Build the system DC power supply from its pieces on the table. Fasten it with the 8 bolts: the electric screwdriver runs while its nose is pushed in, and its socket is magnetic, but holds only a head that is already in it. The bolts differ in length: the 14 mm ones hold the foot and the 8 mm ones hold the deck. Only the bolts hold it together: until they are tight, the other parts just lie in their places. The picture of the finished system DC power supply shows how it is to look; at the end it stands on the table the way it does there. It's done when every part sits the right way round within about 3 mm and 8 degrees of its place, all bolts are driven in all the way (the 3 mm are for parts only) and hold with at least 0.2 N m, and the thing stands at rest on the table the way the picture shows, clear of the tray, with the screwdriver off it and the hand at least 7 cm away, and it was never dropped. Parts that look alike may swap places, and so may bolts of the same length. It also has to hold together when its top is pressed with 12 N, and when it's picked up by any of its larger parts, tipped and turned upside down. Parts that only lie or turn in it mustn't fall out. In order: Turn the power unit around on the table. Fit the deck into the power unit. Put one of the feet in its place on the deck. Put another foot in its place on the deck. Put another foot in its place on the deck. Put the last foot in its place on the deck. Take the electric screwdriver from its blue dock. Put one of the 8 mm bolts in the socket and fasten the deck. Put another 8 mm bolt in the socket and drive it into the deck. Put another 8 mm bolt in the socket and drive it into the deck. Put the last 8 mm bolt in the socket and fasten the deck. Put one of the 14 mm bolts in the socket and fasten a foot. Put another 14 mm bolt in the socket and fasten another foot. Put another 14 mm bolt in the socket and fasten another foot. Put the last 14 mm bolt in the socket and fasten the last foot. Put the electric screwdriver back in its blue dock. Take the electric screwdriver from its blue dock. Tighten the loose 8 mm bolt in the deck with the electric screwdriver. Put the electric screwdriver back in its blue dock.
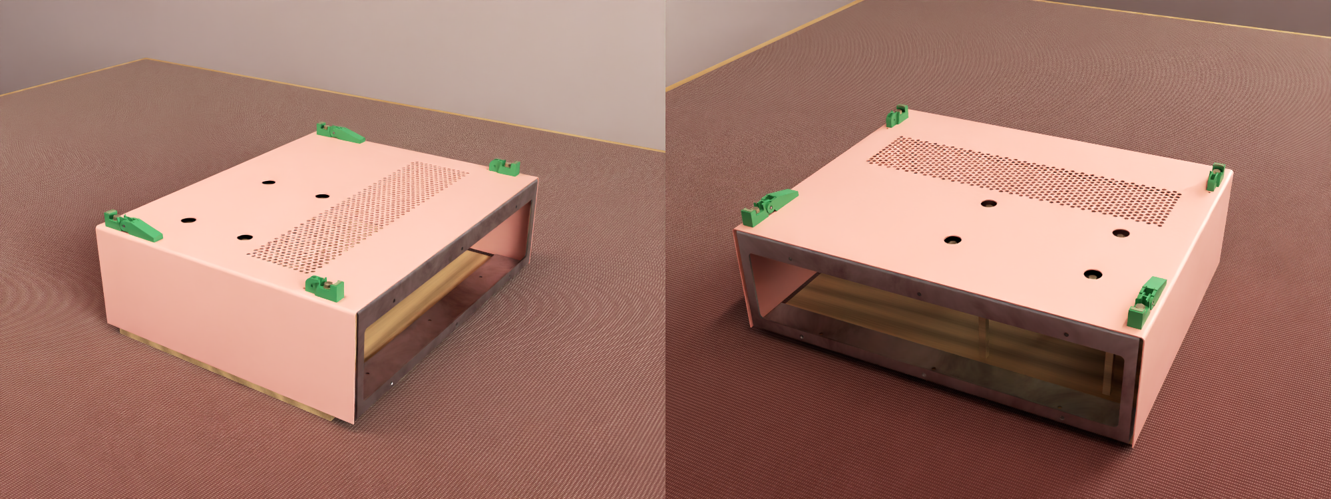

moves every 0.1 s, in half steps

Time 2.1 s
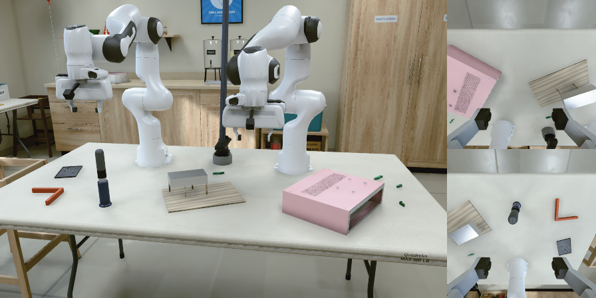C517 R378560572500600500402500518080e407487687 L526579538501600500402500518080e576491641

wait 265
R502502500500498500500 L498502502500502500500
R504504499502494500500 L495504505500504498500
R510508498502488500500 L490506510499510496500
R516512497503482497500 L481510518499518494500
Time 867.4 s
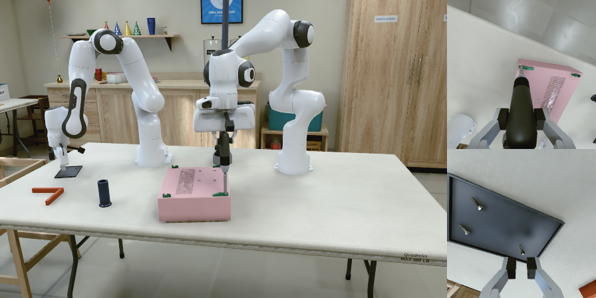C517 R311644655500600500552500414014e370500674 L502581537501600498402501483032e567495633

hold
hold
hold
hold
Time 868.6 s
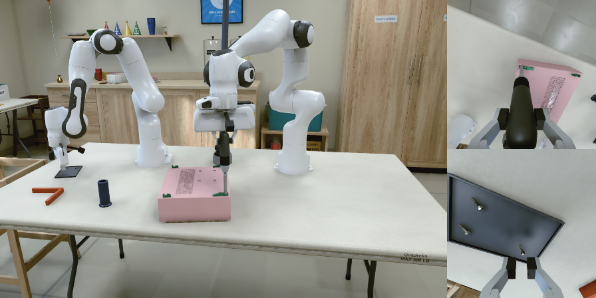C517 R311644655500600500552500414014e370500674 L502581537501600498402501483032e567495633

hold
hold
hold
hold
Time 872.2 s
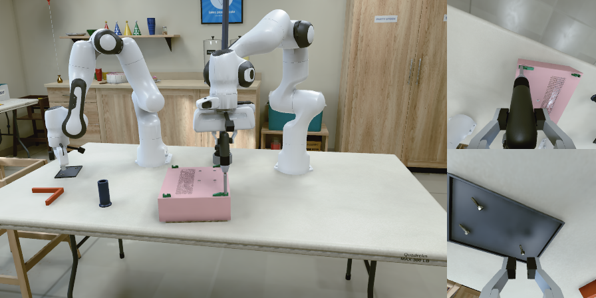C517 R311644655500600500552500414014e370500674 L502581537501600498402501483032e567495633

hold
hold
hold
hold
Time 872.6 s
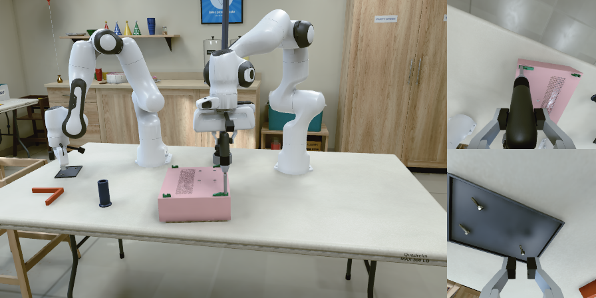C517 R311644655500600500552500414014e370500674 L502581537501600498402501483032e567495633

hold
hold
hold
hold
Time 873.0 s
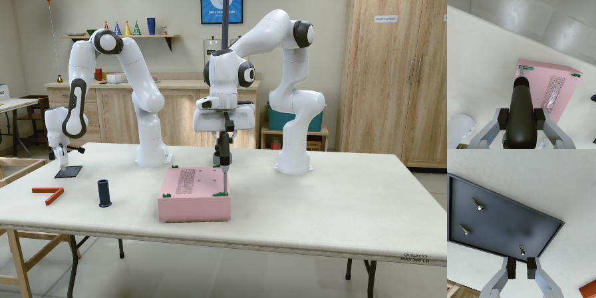C517 R311644655500600500552500414014e370500674 L502581537501600498402501483032e567495633

hold
R500502500
R500506500500498500500 L500504500
R502510500 L500496502
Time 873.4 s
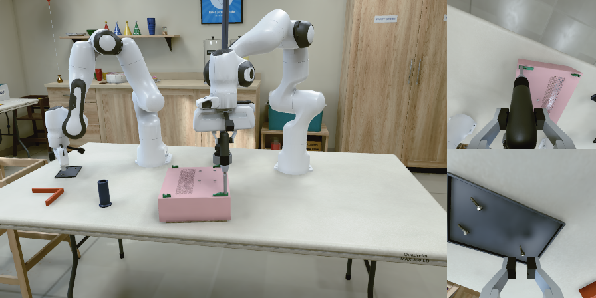C517 R311645655500600500552500415014e369500674 L502581537501600498402501483032e567495633

R502518500500496500500e480510504 L500488502
R502524500 L500480502
R500522502500498500500 L497464505
R500514500 L490456512
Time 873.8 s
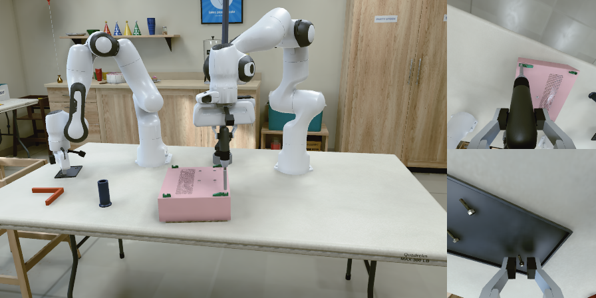C517 R311650655500600500554500416014e366503674 L502576538501600498402501483032e568495634

R500510500e488506509 L471460535
R500506500 L449464558
R500504502 L439464570
R500504500 L442464574
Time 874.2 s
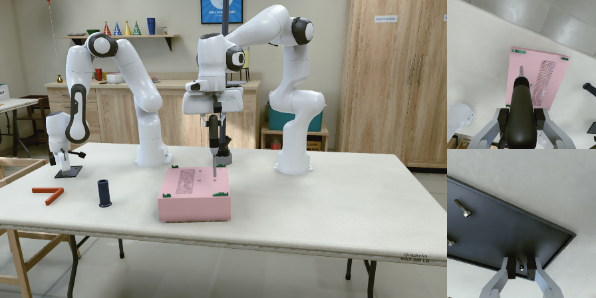C517 R311651655500600500554500416014e364504675 L492568550501600497402501482032e568493640

R500504500e492504510 L442462574
R500504500 L440460574
L440462572
L440464572
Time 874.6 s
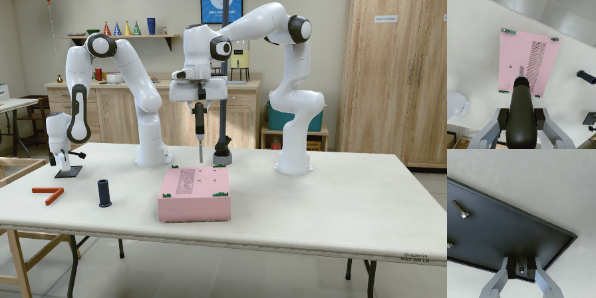C517 R311651655500600500554500416014e363504676 L479560566501600497402501482032e568491645

L444464565
L452466553
L467476538
L479486525
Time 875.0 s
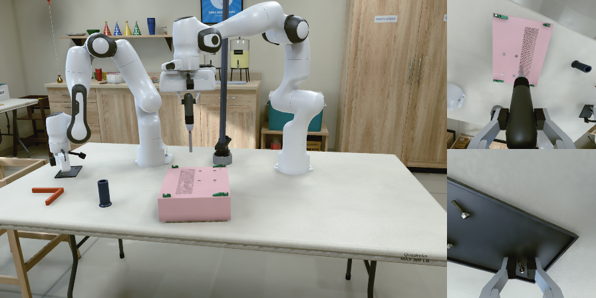C517 R311651655500600500554500416014e363504676 L470554576501600497402501482032e567491648

L492494512
hold
L500498500
hold
L500498500
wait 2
R500500500500500500486
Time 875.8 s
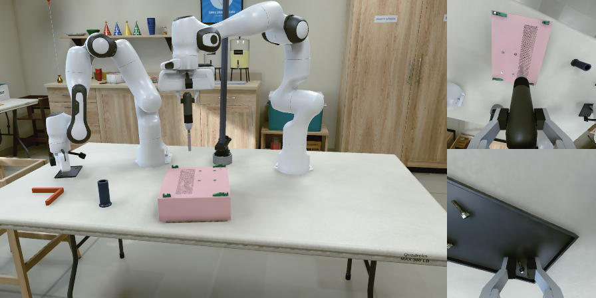C517 R311651655500600500554500416014e363504676 L469554577501600498402501483032e567491648

hold
hold
hold
hold
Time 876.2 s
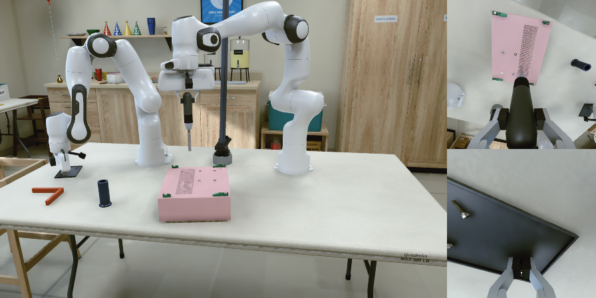C517 R311651655500600500554500416002e363504676 L469554577501600498402501483032e567491648

hold
hold
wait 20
R500496500
R498486500
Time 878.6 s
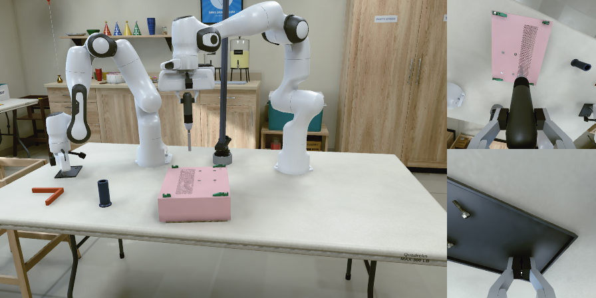C517 R311651655500600500554500416002e363504676 L469554577501600498402501483032e567491648

R500476498500502500500
R509472492500510498500
R515472484501520494500
R522478477502528491500
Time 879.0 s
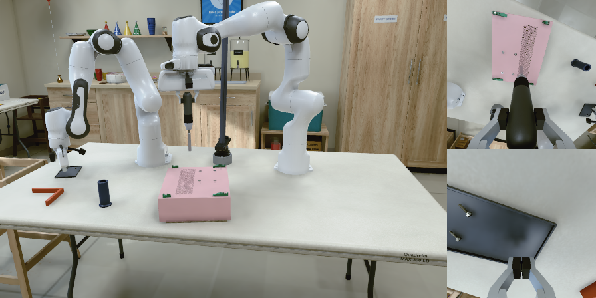C517 R313645653503600500544499410002e368500677 L469554577501600498402501483032e567491648

R525484474504532491500
R531486471504534491500
R531486471504534489500
R530488469506534489500
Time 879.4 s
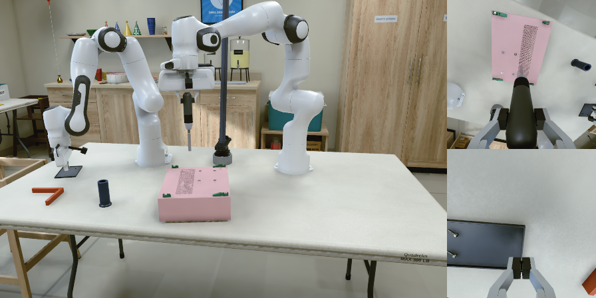C517 R320642646510599502520500402002e373498676 L469554577501600498402501483032e567491648

R532488469506534489500
R534488468506534490500
R536486468506534490500
R538486467506532490500
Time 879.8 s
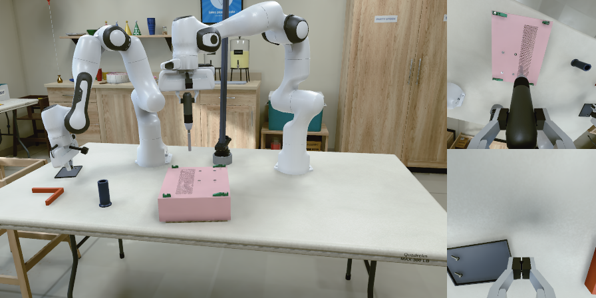C517 R327639639518598503493504400002e377496674 L469554577501600498402501483032e567491648

R538486465506532490500
R539488463508532488500
R543488460508534488500
R545486462510534490500
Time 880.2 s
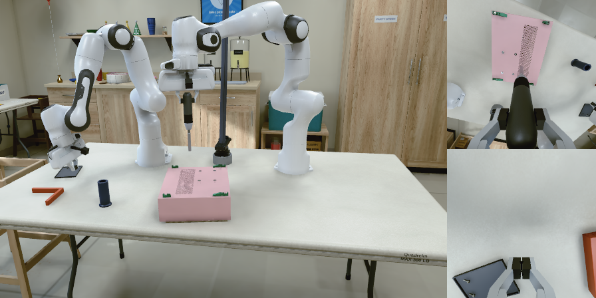C517 R335637633525597503471510405002e381495673 L469554577501600498402501483032e567491648

R545484462510532490500
R545484462510532488500
R545486462510532488500
R549486461510532490500
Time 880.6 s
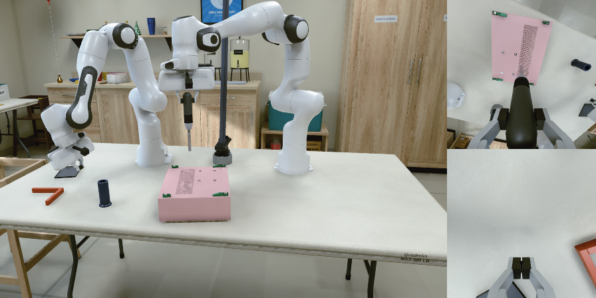C517 R346634623535594503447522418002e384494672 L469554577501600498402501483032e567491648

R551486462512530489500
R554486464514530489500
R556486465514530487500
R558484463514532487500
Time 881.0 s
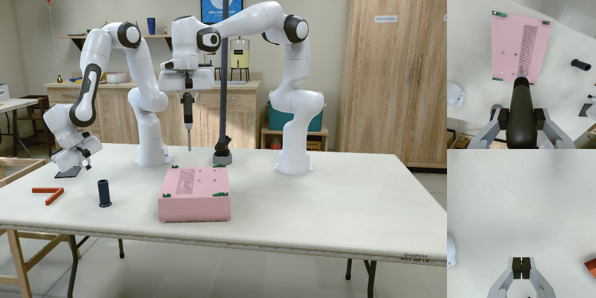C517 R358631615543590504432535436002e387494671 L469554577501600498402501483032e567491648

R558482463514530489500
R560484465514530489500
R558486465516530488500
R560486467517528486500
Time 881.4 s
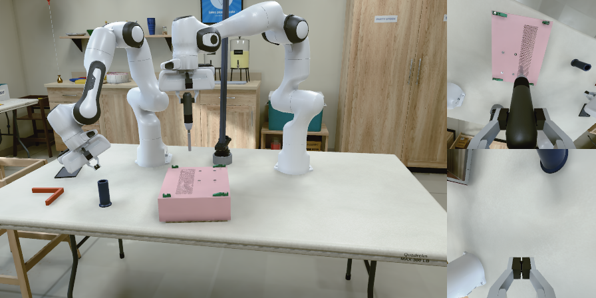C517 R371627607551586503423548458002e391493670 L469554577501600498402501483032e567491648

R561486469517528486500
R563488468517528486500
R563488468518528488500
R563486470520526488500
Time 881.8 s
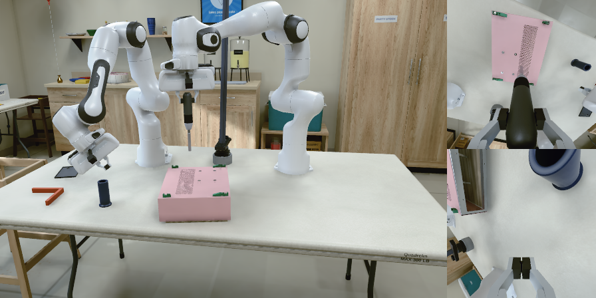C517 R385624601560580503421559483002e393493668 L469554577501600497402501483032e567491648

R562484472519526486500
R564486474519526486500
R565486478522526487500
R563486478524524487500
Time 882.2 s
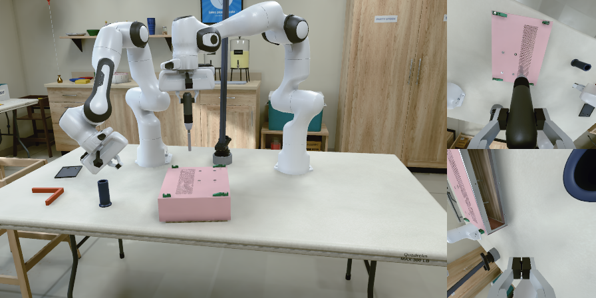C517 R399621595568573503427567509002e395493666 L469554577501600497402501483032e567491648

R560486477523522485500
R559488479523522485500
R559488479524522487500
R557488480526522486500
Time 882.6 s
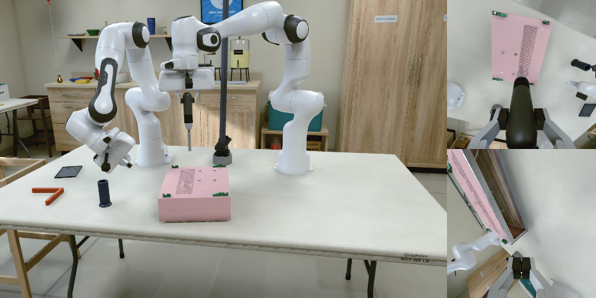C517 R410619591575566504436570531002e396494664 L469554577501600497402501483032e567491648

R557488480526520486500
R555488480526518486500
R555486482528518486500
R554486484528518486500
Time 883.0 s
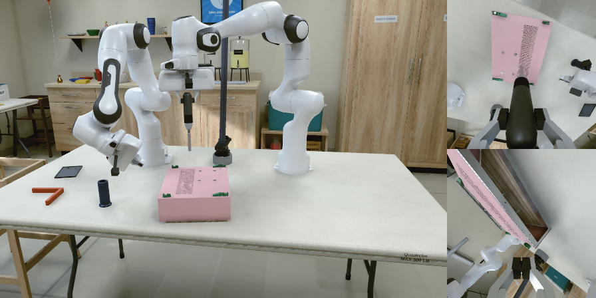C517 R423616587582557506449567554002e397496660 L469554577501600497402501483032e567491648

R552486485528516486500
R550488485530514485500
R548488486530514485500
R546488486530514485500
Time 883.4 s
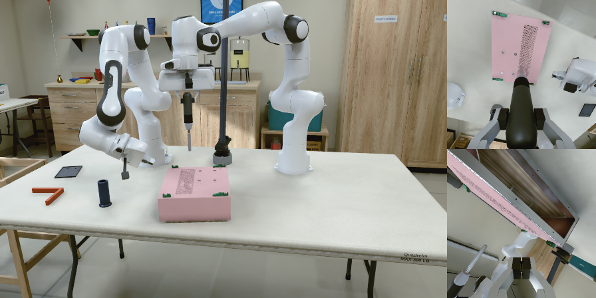C517 R435613583589546507465555576002e397497657 L469554577501600497402501483032e567491648

R546486486532512485500
R546486484532510485500
R544486484532508485500
R542488487532508487500
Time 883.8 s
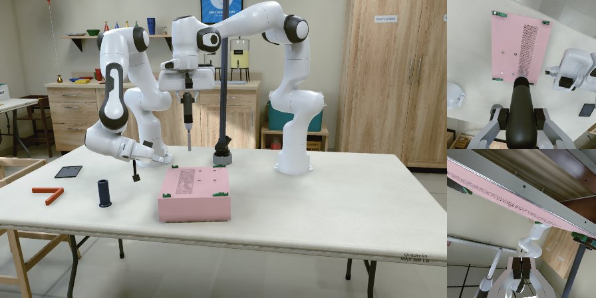C517 R445610580593534511476538590002e397500652 L469554577501600497402501483032e567491648

R540488487532506487500
R540488487532506487500
R538492488534504487500
R536494488534502487500
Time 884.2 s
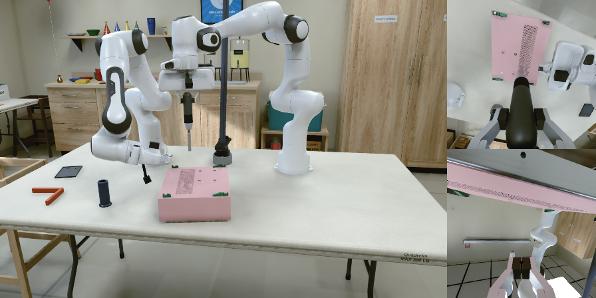C517 R453608577596522515482515597002e396504647 L469554577501600497402501483032e567491648

R534496489530502487500
R535494492523502491500
R538494498517500494500
R542494503
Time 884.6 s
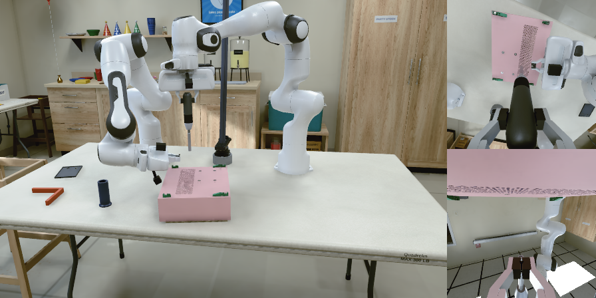C517 R461607576598514517483500598002e396507643 L469554577501600497402501483032e567491648

R542496505
R536496507
R526498505
R513500501
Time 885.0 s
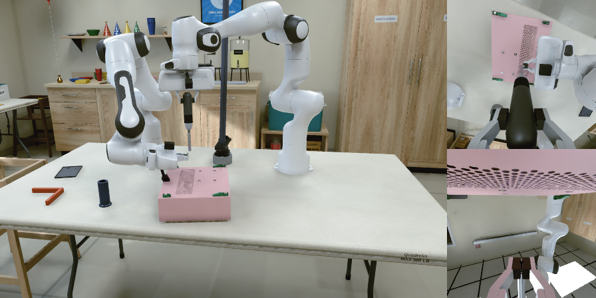C517 R468606577598514517483500598002e399507643 L469554577501600498402501483032e567491648

hold
hold
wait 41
R504496501
R511490502
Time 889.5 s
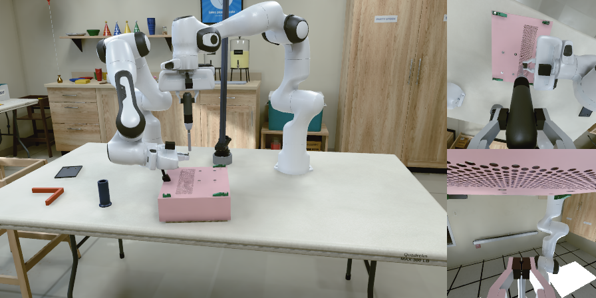C517 R469605577598514517483500599002e399507643 L469554577501600498402501483032e567491648

R511486502
R506484501
R502486502
R500486500
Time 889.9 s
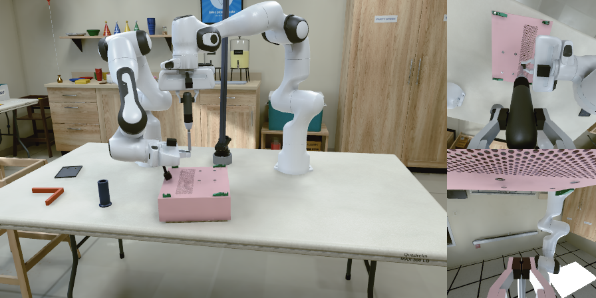C517 R470603577598514517483500599002e400505645 L469554577501600498402501483032e567491648

R500486500
R500484500
R502486500
R500488500
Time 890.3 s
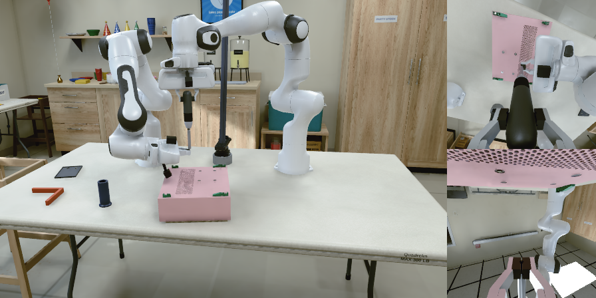C517 R470601577598514517483500599002e400504646 L469553577501600497402501483032e567491648

hold
R498498500
R500504500
R500508500
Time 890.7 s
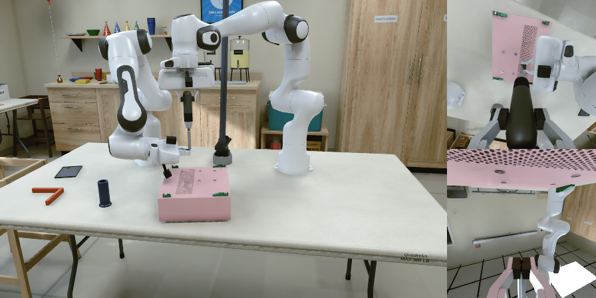C517 R470601577598514517483500599002e400504646 L469553577501600498402501482032e567491648

R500508500
R502506500
hold
hold
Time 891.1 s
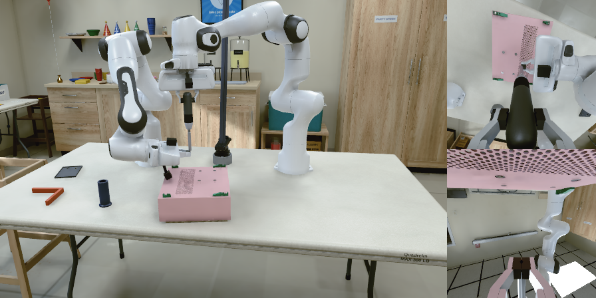C517 R470602577598514517483500599001e400505645 L469554577501600498402501483032e567491648

hold
hold
hold
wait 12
R500500500500500500514
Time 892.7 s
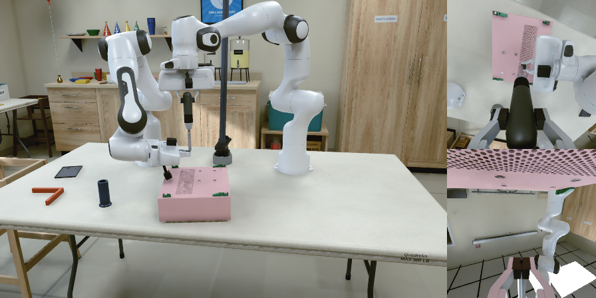C517 R470602577598514517483500599001e400505645 L469554577501600498402501483032e567491648

R500500500500500500511
hold
hold
R496502501
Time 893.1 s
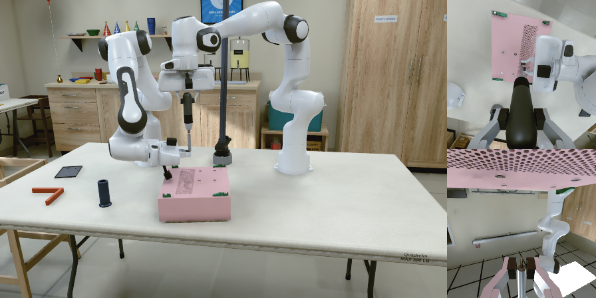C517 R470602577598514517483500599012e400505645 L469554577501600498402501483032e567491648

R487502499
R474502495
R455504491
R441504490502502500500
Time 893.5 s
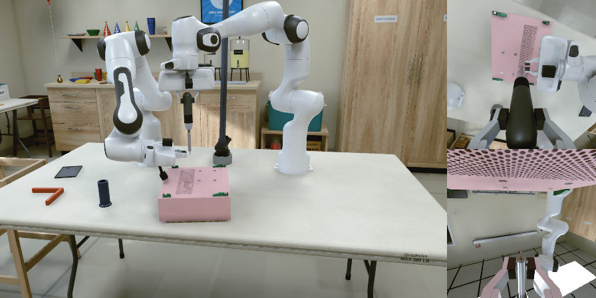C517 R465603577598514517483500599012e398505645 L469554577501600497402501483032e567491648

R435504494503504503500
R438504499506506509500
R442506508512510518500
R446508516515514523500 L502498502
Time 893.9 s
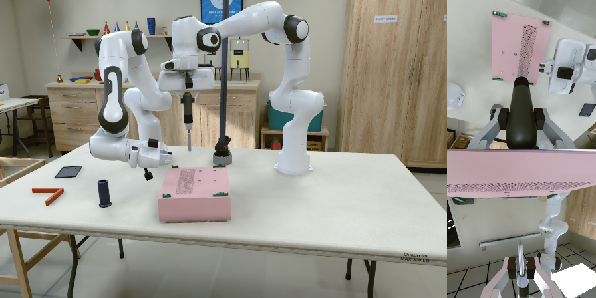C517 R451604576597520513488494599012e396503648 L469554577501600498402501483032e567491648

R445510522516516527500 L508502509
R440514525518518527500 L518508519
R434512525518518527500 L534516536
R430512525518518527500 L550522551
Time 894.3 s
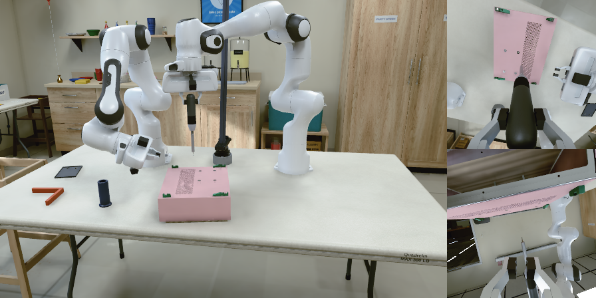C517 R440606581594535505502482598012e398497658 L472556580501600498402501483032e570489652

R428512526518520527500 L562530562
R426514528518520525500 L568534569
R421516531518520525500 L569536571
R417518532518520525500 L568536569
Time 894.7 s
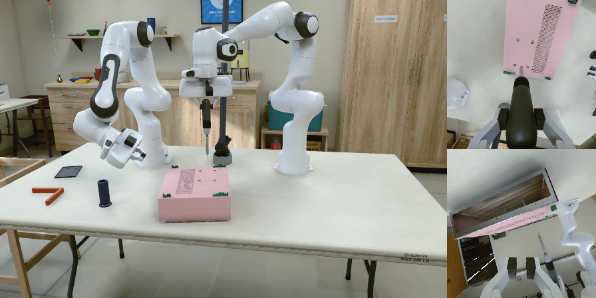C517 R424609587586552497521470593012e400493666 L486563594500600497402500483032e583487666

R411516533518520525500 L565532566
R407514534518522525500 L558528559
R403516535517522523500 L540526543
R402520538517520521500 L523526524
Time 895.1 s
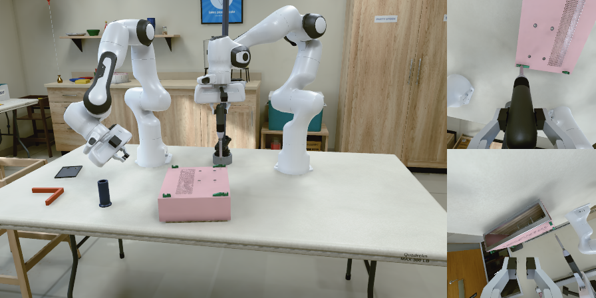C517 R402613595573568491544464582012e400490673 L499571608500600497402500483032e593489678

R402520540514520519500 L510522510
R407518543514518519500 L503516503
R408516546514518519500 L500508500
R408518548514518517500
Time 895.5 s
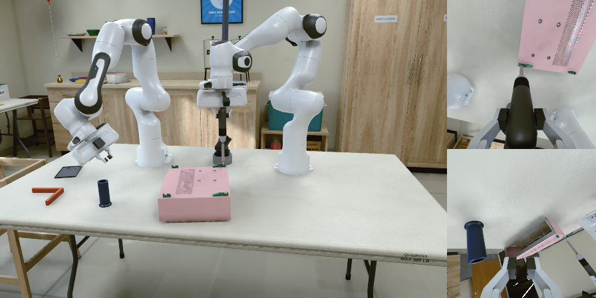C517 R381617604561578489561462570012e398490676 L501575609501600498402501483032e593489678

R411520550514520517500
R413522553514518517500
R414522555512518516500
R414522557512518516500
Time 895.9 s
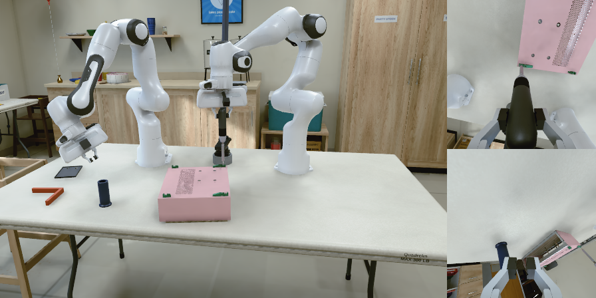C517 R362621616550586489574464557012e395490678 L501575609501600498402501483032e593489678

R417520561512518516500
R420518564512518516500
R422522566512520516500
R424524567512520516500
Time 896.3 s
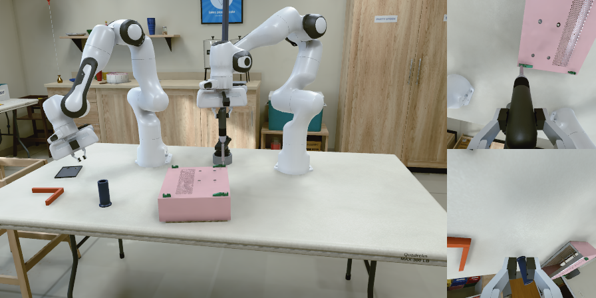C517 R347625627540591489584468544012e391491680 L501575609501600498402501483032e593489678

R427524571512520516500
R428524575512520516500
R432524576512522516500
R435526579510522516500
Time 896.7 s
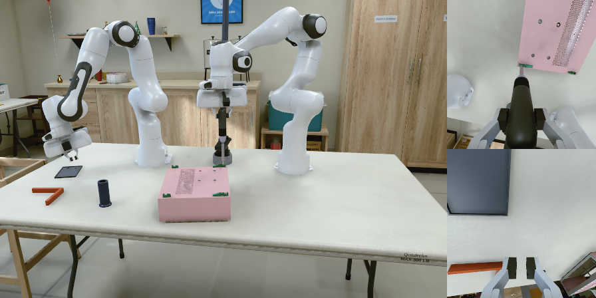C517 R329630645527596492594476526012e386492680 L501575609501600498402501483032e593489678

R437530579510522518500
R437532579512526520500e463514500
R442534580512528520500
R448536581510526518500
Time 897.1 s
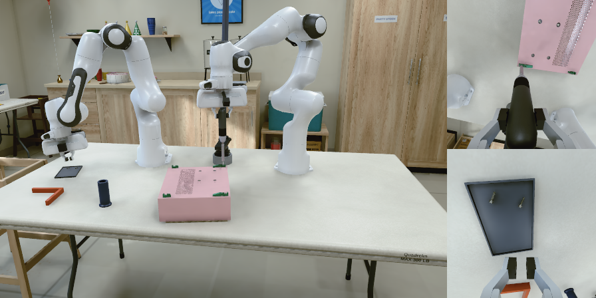C517 R316637662513599496599488506012e378495680 L501575609501600498402501483032e593489678

R454538569508524519500
R460534554508522517500
R475528536506514511500
R486518521504508507500
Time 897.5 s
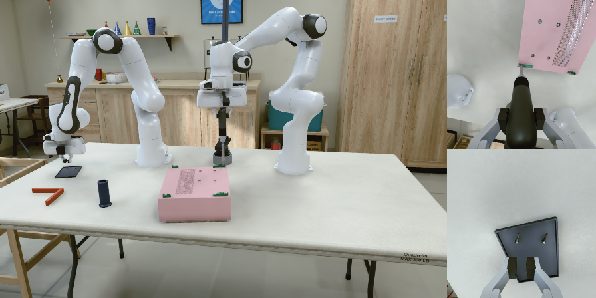C517 R308643674502600499599498490012e370499677 L501575609501600498402501483032e593489678

R494510510
hold
hold
hold
hold
